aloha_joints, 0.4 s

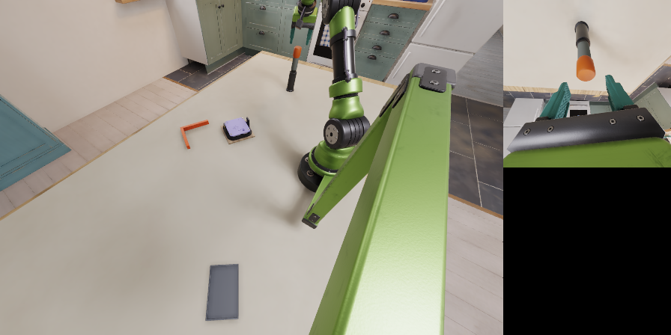R joints 42 39 -17 57 -15 75 -8, 363 -484 1006, 15 -36 -92, 93 37 0, 64. Camera 21 439 1297, 33 -49 -81, -83 -56 0
[0.730, 0.674, -0.305, 0.989, -0.266, 1.309, -0.133, 0.68]

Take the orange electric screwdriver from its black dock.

[0.715, 0.661, -0.300, 1.101, -0.234, 1.190, -0.085, 0.68]
